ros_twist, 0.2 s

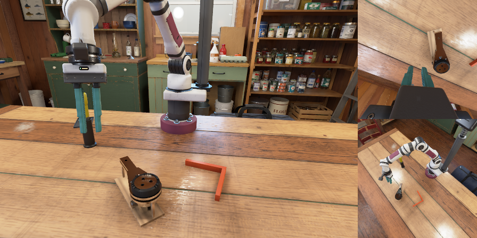R 474 -145 204, 23 6 -97, -37 93 -3, 20. Camera 861 99 395, -92 -10 -38, -12 99 1

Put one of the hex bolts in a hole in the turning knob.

twist: {linear: {x: -0.071, y: -0.167, z: 0.035}, angular: {x: 0.03, y: -0.12, z: -0.28}}
gripper: {position: 0.020}
